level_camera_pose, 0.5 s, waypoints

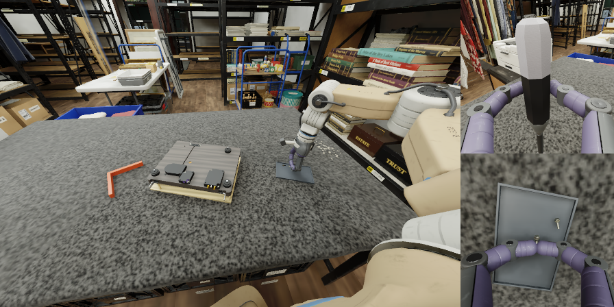R 260 457 469, -9 100 2, 9 -1 100, 0, tips 0 -8 129, 0 6 130. L -698 190 136, -79 10 61, 61 1 79, 25, tips 0 20 145, 0 -21 146. Base. Head -28 39. Camera 1238, 0 63 77, 100 0 0
R565614367491600502509499600000t500500500i500500500 L325548284421510561561501579025t500500500i500500500 B500500500 E500500

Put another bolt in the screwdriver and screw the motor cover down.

R565610367t500503499i500496498 L326543284421510561561501579011t500470485i500544473
